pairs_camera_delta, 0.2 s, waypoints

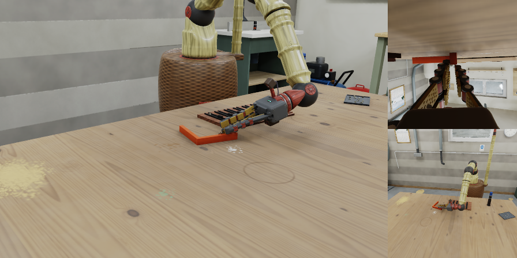R 101 -3 1122, -88 38 -29, 41 30 -86, 11. Base. Camera 389, 2 -95 -32

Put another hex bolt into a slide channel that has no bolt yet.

position x=-5 y=+1 z=+0 grip=+1 | base forward=+0 left=+0 turn_left=+0.0
